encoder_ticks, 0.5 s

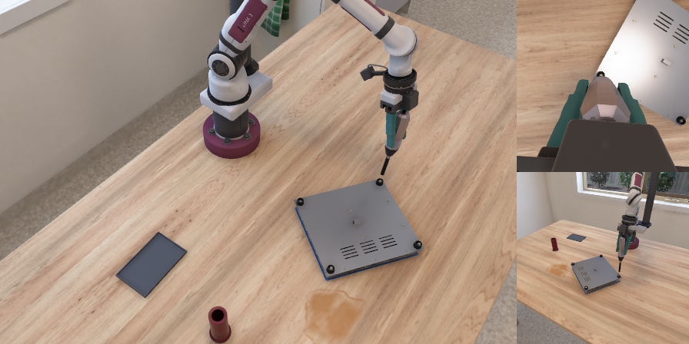R joints -16 22 97 -24 57 16, 442 98 212, 24 -4 -97, -18 -98 0, 33. Camera 638 -694 986, -39 50 -77, 78 62 1
1867,2296,3155,1778,2692,2228,33

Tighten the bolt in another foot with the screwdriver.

1869,2302,3157,1782,2680,2228,0
